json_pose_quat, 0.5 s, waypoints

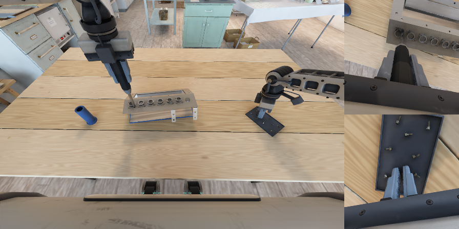R 442 -438 17, -15 -21 -97, -82 57 0, 8. L 417 157 253, 1 0 -100, 13 -99 0, 28. Base. Head 0 55. Camera 111 0 489, 57 0 -82, 0 -100 0
{"right": {"position": [0.442, -0.438, 0.017], "rotation": [0.115, 0.457, -0.880, 0.062], "gripper": 0.008}, "left": {"position": [0.417, 0.157, 0.253], "rotation": [0.001, 0.998, 0.063, 0.003], "gripper": 0.028}, "base": [0.000, 0.000, 0.000], "head": [0.000, 0.961]}

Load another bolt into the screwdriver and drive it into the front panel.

{"right": {"position": [0.442, -0.438, 0.014], "rotation": [0.115, 0.458, -0.879, 0.061], "gripper": 0.000}, "left": {"position": [0.417, 0.157, 0.249], "rotation": [0.002, 0.998, 0.063, 0.002], "gripper": 0.000}}
